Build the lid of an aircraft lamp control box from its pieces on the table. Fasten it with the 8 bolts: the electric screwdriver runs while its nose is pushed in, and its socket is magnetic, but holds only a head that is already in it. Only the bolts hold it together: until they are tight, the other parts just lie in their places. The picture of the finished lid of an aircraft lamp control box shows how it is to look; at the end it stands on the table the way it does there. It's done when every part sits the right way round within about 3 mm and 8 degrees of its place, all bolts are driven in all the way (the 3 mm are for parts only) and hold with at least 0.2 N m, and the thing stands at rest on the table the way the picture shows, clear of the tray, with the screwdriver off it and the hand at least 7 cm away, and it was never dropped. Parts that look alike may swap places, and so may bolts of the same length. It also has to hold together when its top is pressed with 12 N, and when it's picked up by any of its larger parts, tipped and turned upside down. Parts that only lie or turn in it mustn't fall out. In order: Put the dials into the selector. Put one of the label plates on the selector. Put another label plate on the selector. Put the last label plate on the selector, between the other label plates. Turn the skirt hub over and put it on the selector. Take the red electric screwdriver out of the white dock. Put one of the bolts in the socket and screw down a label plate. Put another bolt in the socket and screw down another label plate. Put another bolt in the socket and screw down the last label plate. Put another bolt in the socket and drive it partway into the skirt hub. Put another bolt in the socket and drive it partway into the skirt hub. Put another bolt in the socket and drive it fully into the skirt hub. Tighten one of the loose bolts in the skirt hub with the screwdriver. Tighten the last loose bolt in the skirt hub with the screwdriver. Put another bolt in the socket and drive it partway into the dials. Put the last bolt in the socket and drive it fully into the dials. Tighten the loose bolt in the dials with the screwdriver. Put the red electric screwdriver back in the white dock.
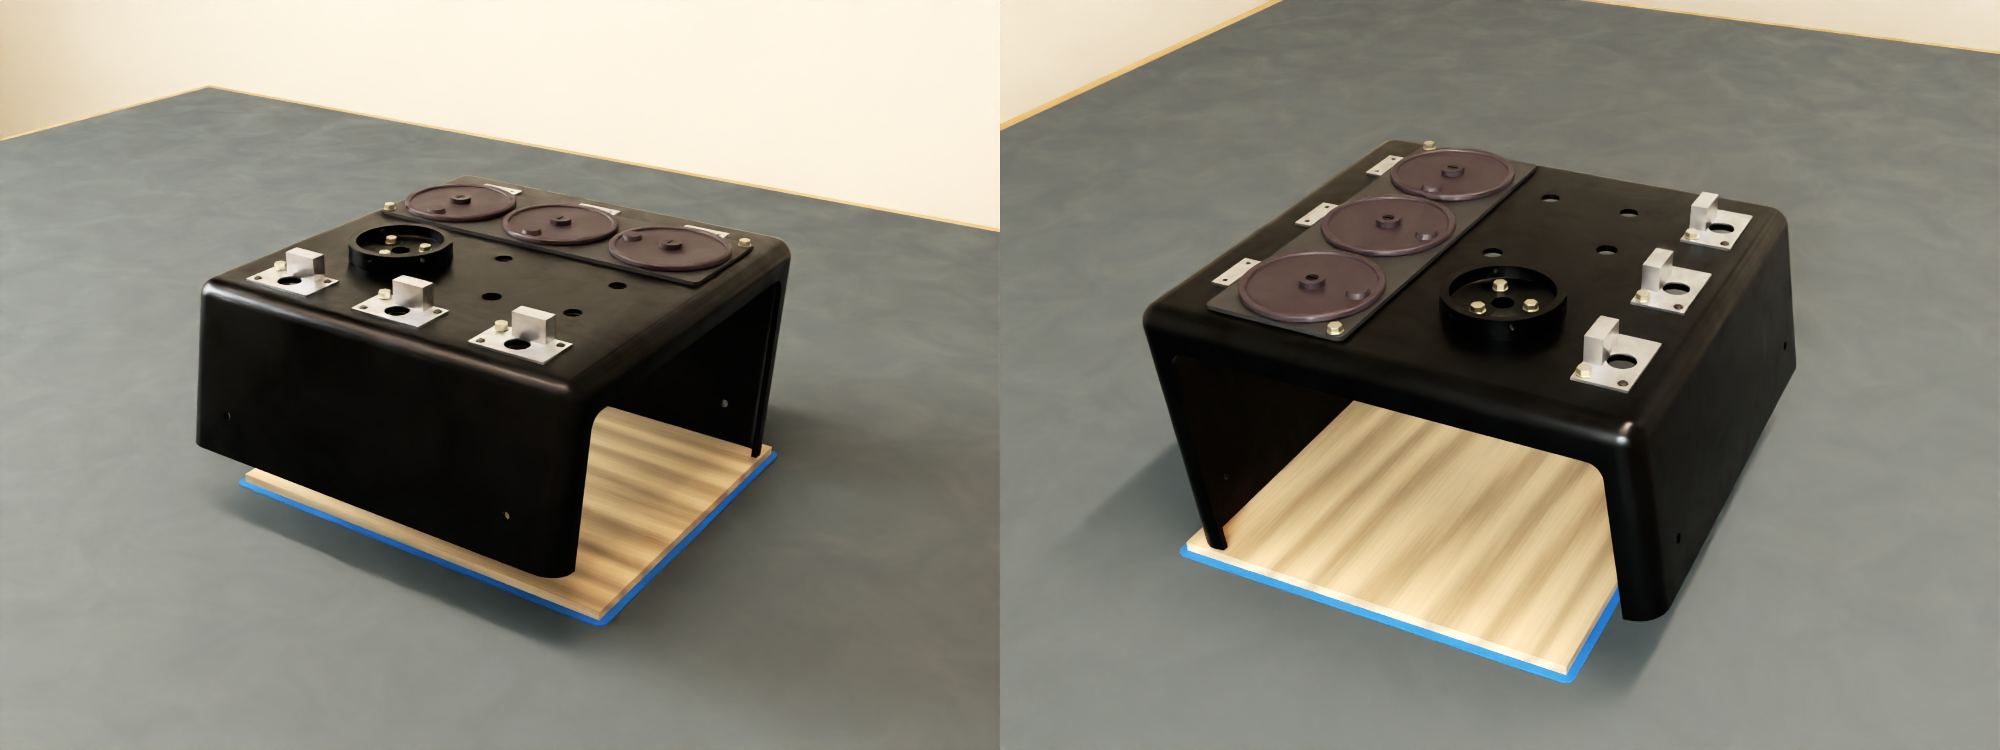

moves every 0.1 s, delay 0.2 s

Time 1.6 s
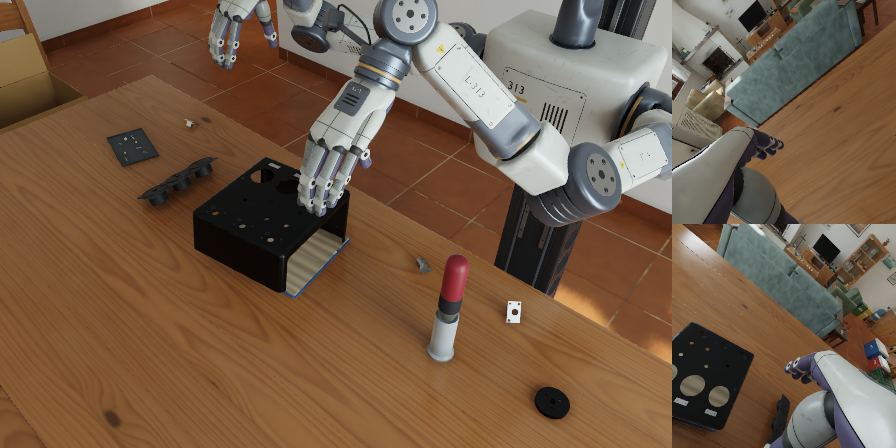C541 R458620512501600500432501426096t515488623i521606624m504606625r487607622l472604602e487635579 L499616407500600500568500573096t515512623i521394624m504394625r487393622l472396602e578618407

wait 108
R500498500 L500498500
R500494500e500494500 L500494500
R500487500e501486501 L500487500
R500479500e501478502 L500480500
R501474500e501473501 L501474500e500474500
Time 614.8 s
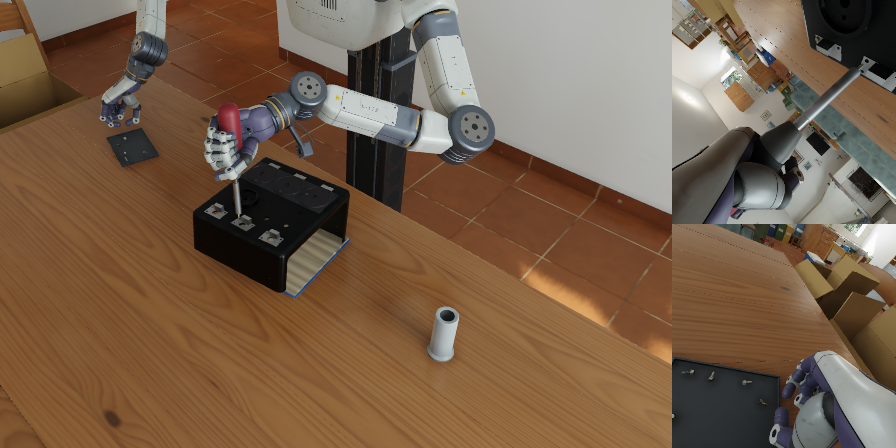C541 R357706582504598483402501482003t517533607i518560608m507543574r490540566l479539560e380613665 L450640444479505402595479478000t536442605i519466573m505465574r491470571l479473570e561652491

hold
L500502500
L500501500501500500500
L500502500
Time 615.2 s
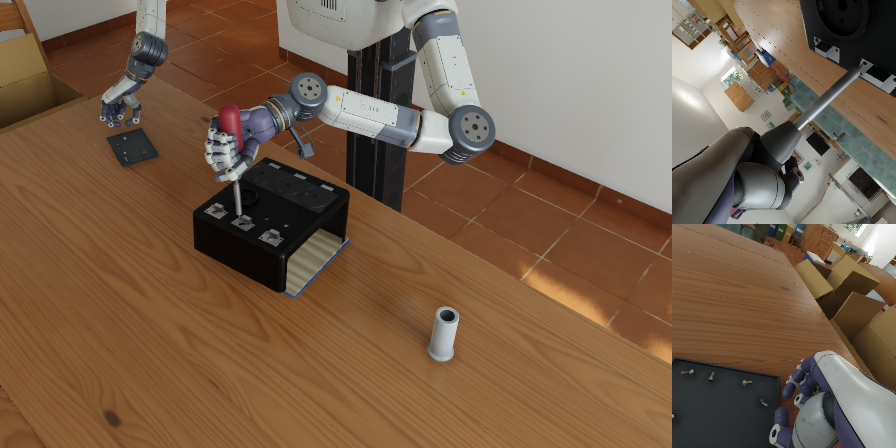C541 R357706582504598483402501482003t517533607i518560608m507543574r490540566l479539560e380613665 L450640444478505402595479478000t536442605i519466573m505465574r491470571l479473570e561653491

L500501501t498488494
L500502501
L500502500
L500503500
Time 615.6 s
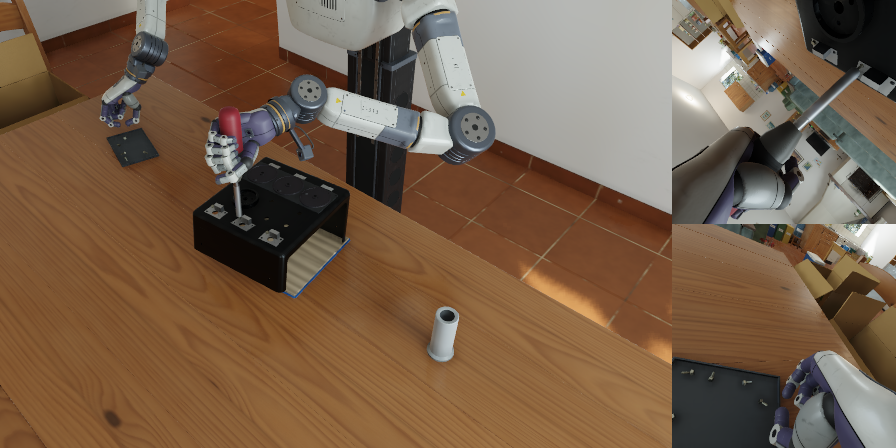C541 R357706582504598483402501482003t517533607i518560608m507543574r490540566l479539560e380613665 L450642444479505402595479478000t536442606i519466573m505465574r491470571l479473570e561653492

L500503500
L500503501i502490484
L500499500
L500499500
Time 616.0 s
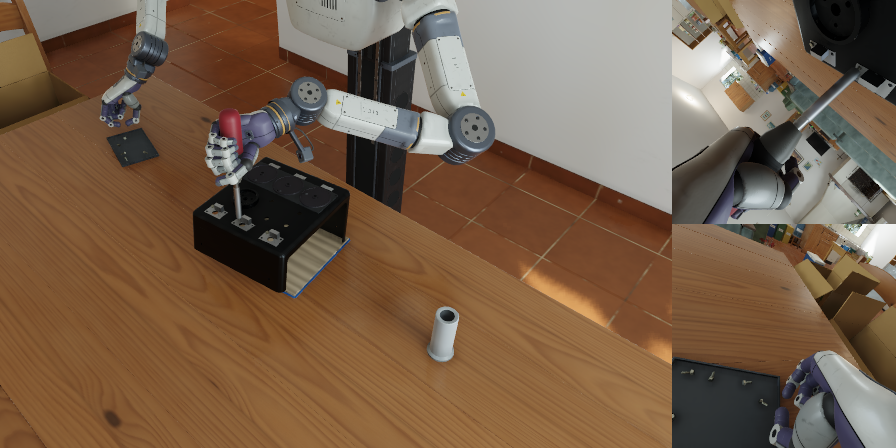C541 R357706582504598482402501482003t517533607i518560608m507543574r490540566l479539560e380613665 L450642444478505402595479478000t536442606i519466573m505465574r491470571l479473570e561654492

hold
hold
Lt498488493i501490484
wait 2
Ll499487474
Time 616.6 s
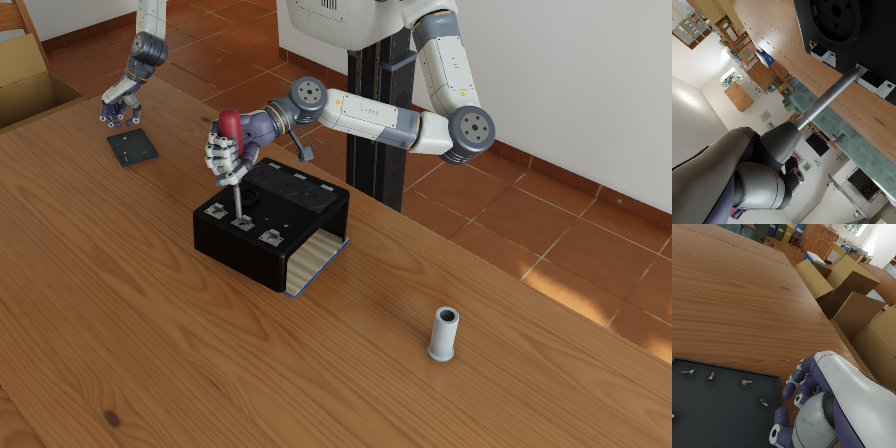C541 R357706582504598483402501482003t517533607i518560608m507543574r490540566l479539560e380613665 L450642444479506402595479478000t536442606i520466573m505465574r491470571l479473570e561653492

hold
Lm501492477
Ll498487474
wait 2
L501500500
hold
L500501501
Li500490484m500492477
L499501501t499488493
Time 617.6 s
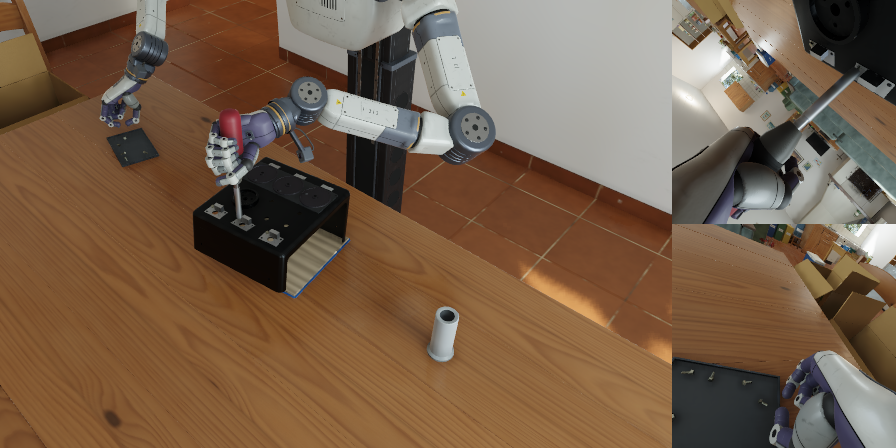C541 R357706582504598482402501482003t517533607i518560608m507543574r490540566l479539560e380613665 L450642444479505402595479478000t536442606i520466573m506465574r491470571l479473570e561653492

L498501500
hold
L499500499i501490484
L500500498
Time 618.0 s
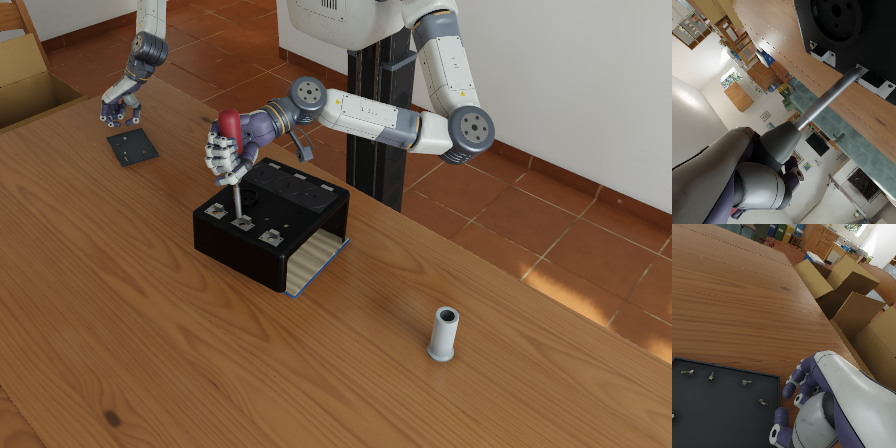C541 R357706582504598482402501482003t517533607i518560608m507543574r490540566l479539560e380613665 L450643444478506403595479478000t536442605i519466573m505465574r491470571l479473570e561653492

hold
L501499499
L502499499
L502499500
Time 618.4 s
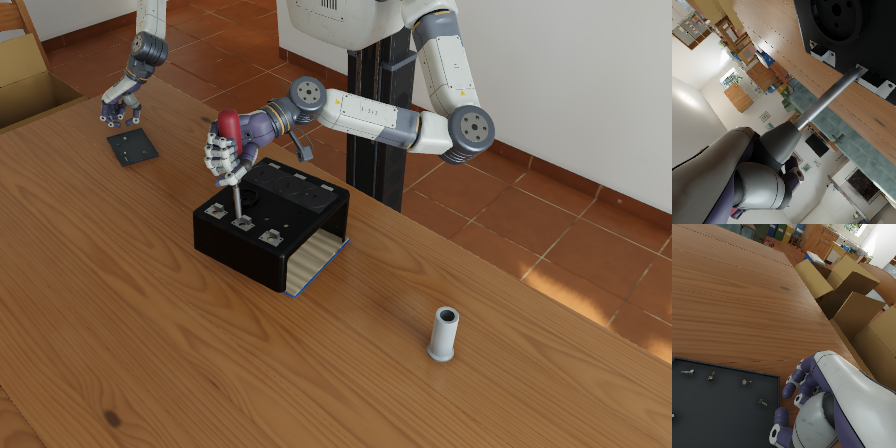C541 R357706582504598482402501482003t517533607i518560608m507543574r490540566l479539560e380613665 L449643443478506403595479477000t536442605i519466573m505465574r491470571l479473570e561653492

L501499502
L500500503l498487475
Lt498489494
L498500502
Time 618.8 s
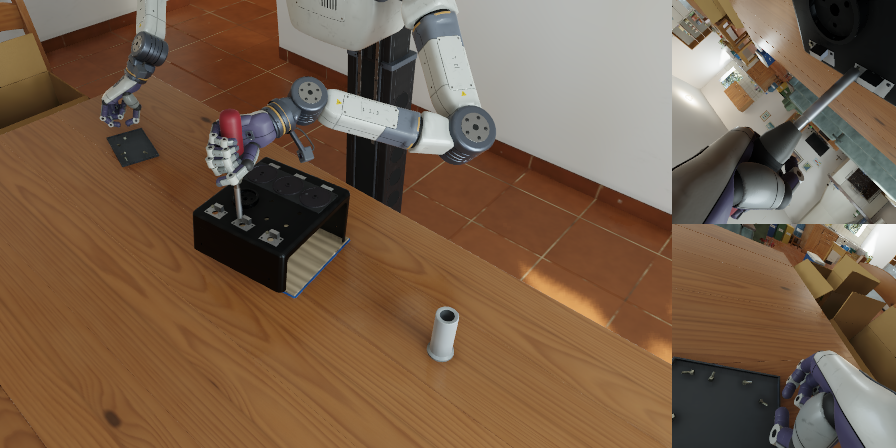C541 R357706582504598483402501482003t517533607i518560608m507543574r490540566l479539560e380613665 L450642444479506402595479478000t536441605i519466573m505465574r491470571l479473570e561653492

L498500501
L498500499
L498500498
L499500498
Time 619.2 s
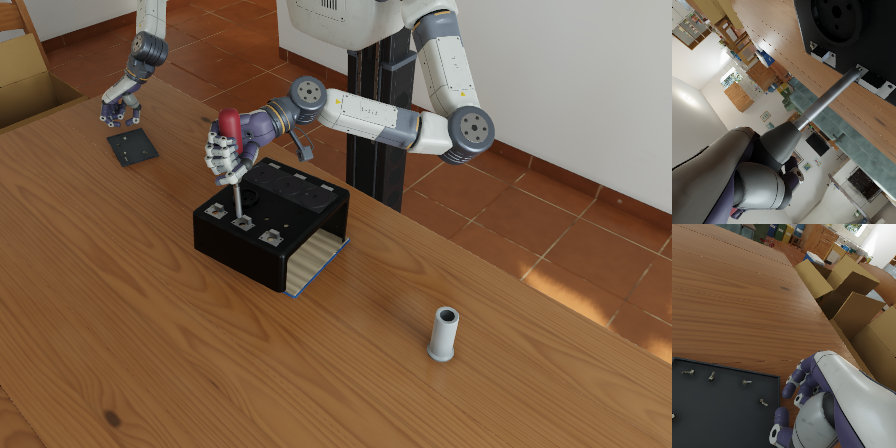C541 R357705582504598482402501482003t517533607i518560608m507543574r490540566l479539560e380613665 L450642444478506403595479478000t536442605i519466573m505465574r491470571l479473570e561654492

L500500498
L502500498
L503500498i502490484
L503500500
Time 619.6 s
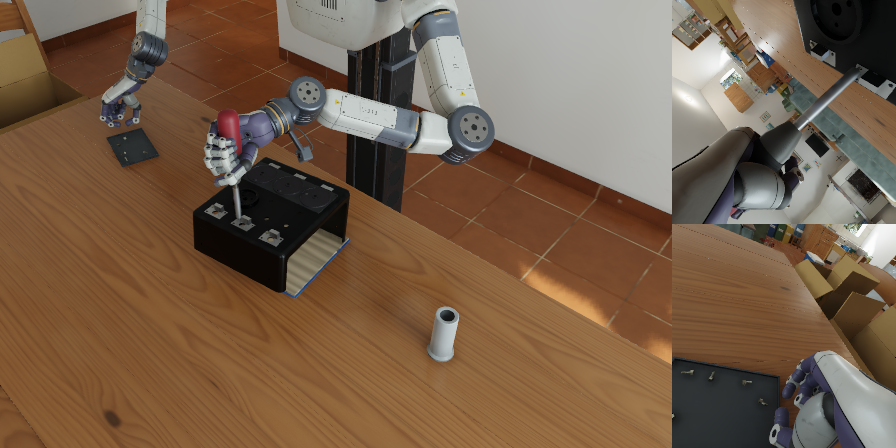C541 R357706582504598482402501482003t517533607i518560608m507543574r490540566l479539560e380613665 L449643443478506403595479477000t536442605i519466573m505465574r491470571l479473570e561653492

L502499501
hold
L501500501i501490484
hold
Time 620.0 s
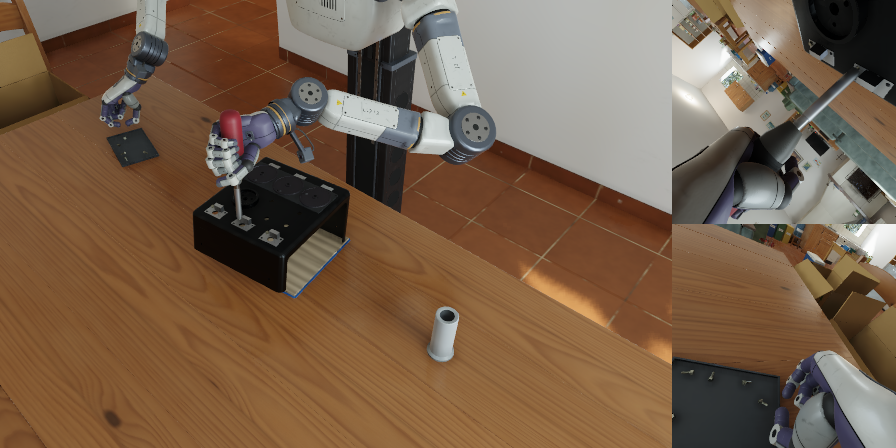C541 R357706582504598482402501482003t517533607i518560608m507543574r490540566l479539560e380613665 L450643443479506402595480478000t536442605i520466573m506465574r491470571l479473570e561653492

hold
hold
hold
Ll497488475
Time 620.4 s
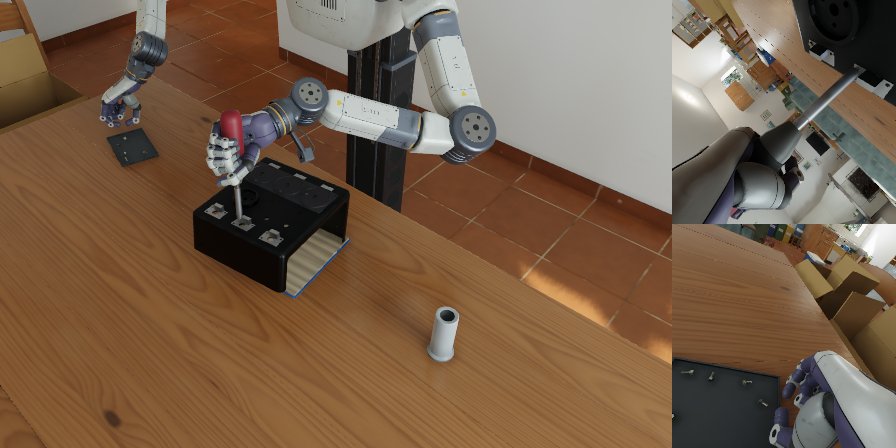C541 R357706582504598482402501482003t517533607i518560608m507543574r490540566l479539560e380613665 L450643443479506402595480478000t536442605i520466573m506465574r491470571l479473570e562653492

hold
hold
Ll498487475
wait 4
L499503501
L498505501i500490484l498487474
L498506501
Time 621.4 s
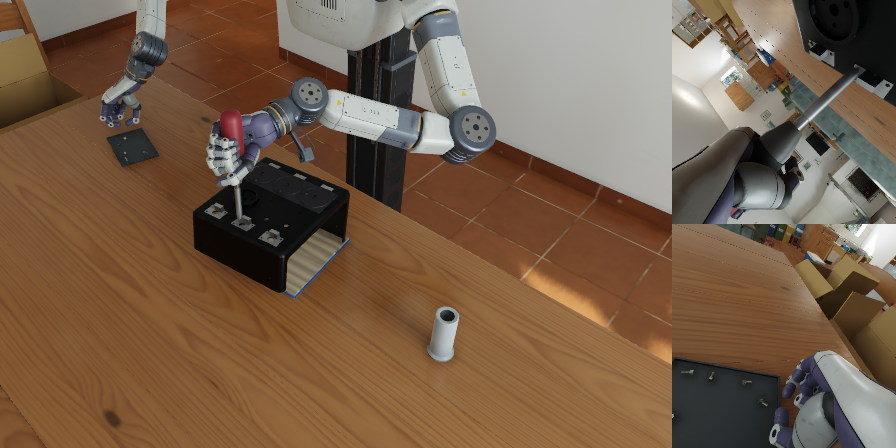C541 R357706582504598482402501482003t517533607i518560608m507543574r490540566l479539560e380613665 L450643443479506402595480478000t536442605i520466573m506465574r491470571l479473570e562653492

hold
Li501490484
hold
hold
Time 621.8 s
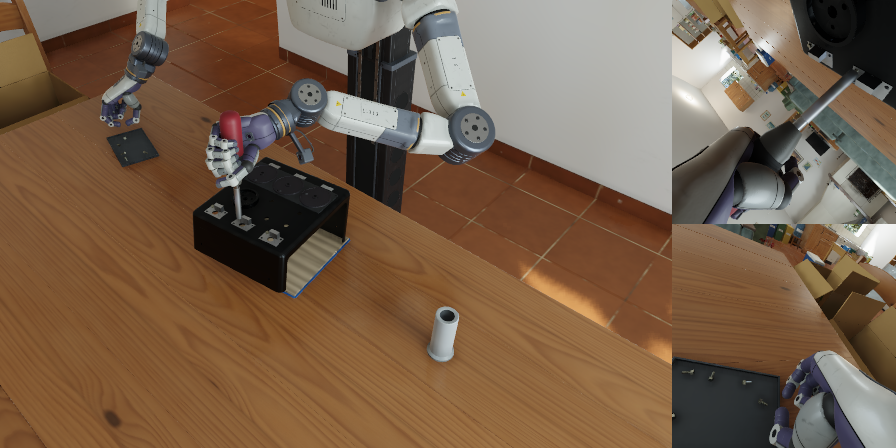C541 R357705582504598482402501482003t517533607i518560608m507543574r490540566l479539560e380613665 L450643443479505402595480478000t536442605i519466573m505465574r491471571l479473570e561654493

hold
hold
hold
hold
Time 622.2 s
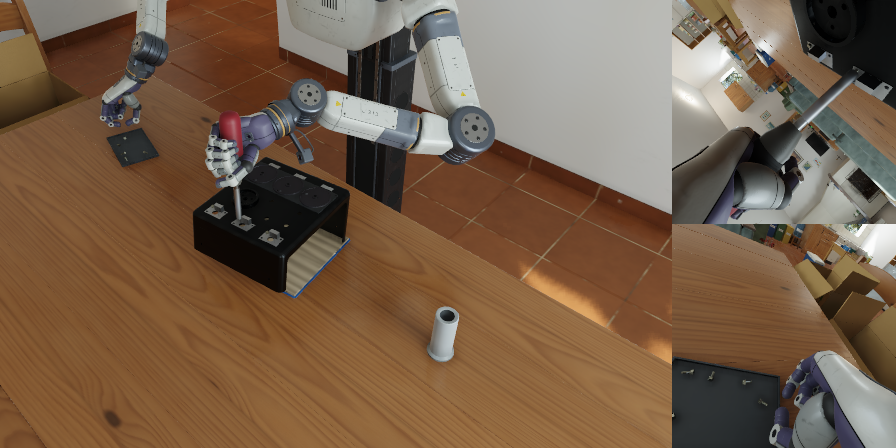C541 R357706582504598482402501482003t517533607i518560608m507543574r490540566l479539560e380613665 L450643443479506402595479478000t536442605i519466573m505465574r491471571l479473570e561654492

hold
Lr500488475
hold
hold
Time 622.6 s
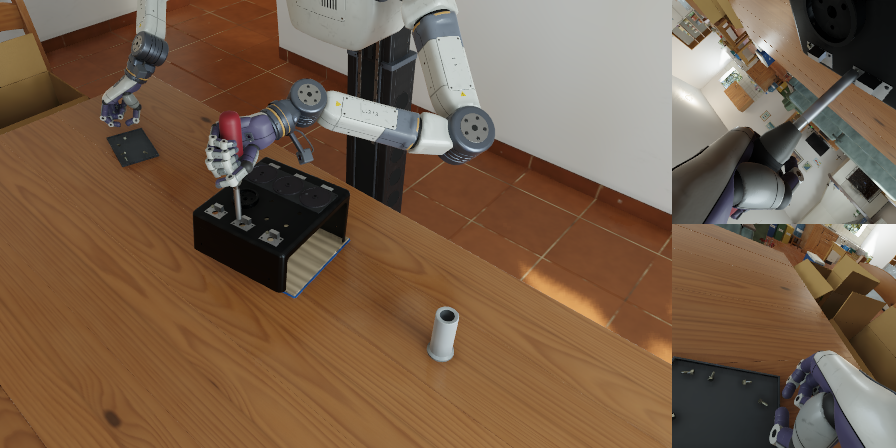C541 R357706582504598482402501482003t517533607i518560608m507543574r490540566l479539560e380613665 L450643443479506402595479478000t536442605i519466573m505465574r491471571l479473570e561654492

hold
hold
hold
Li502490484r499488475
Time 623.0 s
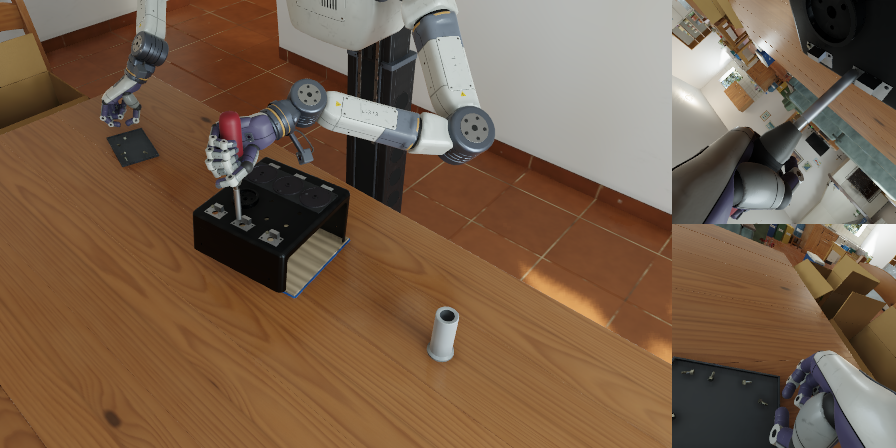C541 R357706582504598482402501482003t517533607i518560608m507543574r490540566l479539560e380613665 L450644443479506402595479478000t536442605i519466573m505465574r492470571l479473570e561654492

hold
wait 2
Li501490484
hold
hold
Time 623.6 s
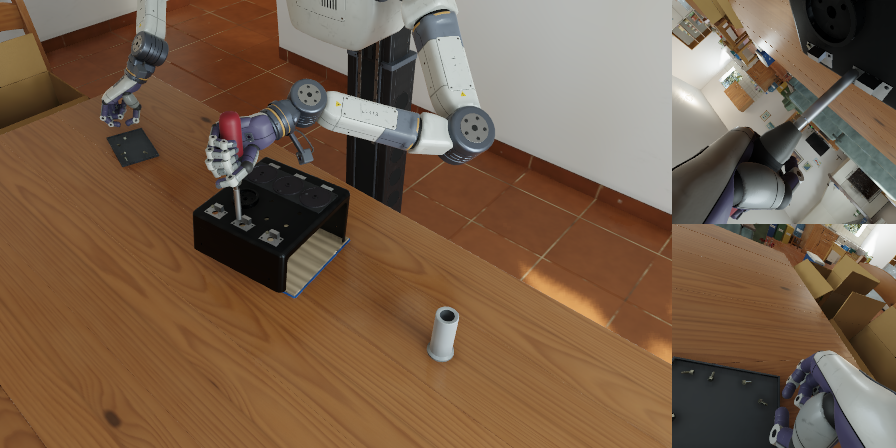C541 R357706582504598482402501482003t517533607i518560608m507543574r490540566l479539560e380613665 L450644443479505402595479478000t536442605i520466573m505465574r491470571l479473570e561654492

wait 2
Lr498488475l499487474
hold
L499505501
L499506501
Ll498487474
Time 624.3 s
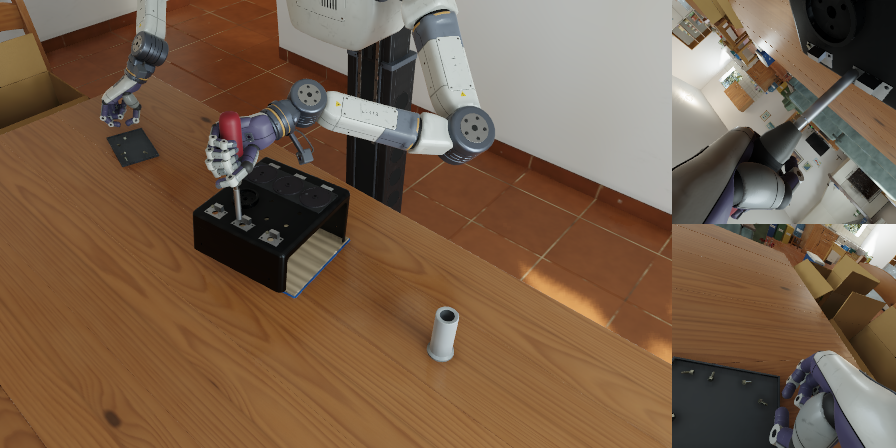C541 R357706582504598482402501482003t517533607i518560608m507543574r490540566l479539560e380613665 L450644443479505402595479478000t536442605i520466573m505465574r491470571l479473570e561654492

hold
Lt499489494
L500503500
L500499500r499488475
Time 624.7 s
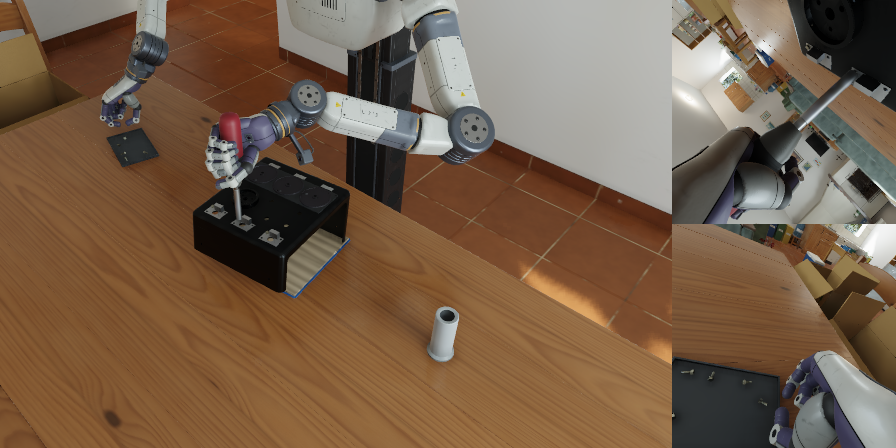C541 R357705582504598482402501482003t517533607i518560608m507543574r490540566l479539560e380613665 L450644443479506402595479478000t536442605i520466573m505465574r491471571l479473570e561654493

L500496500
L500495500i501490484
L501495500
hold
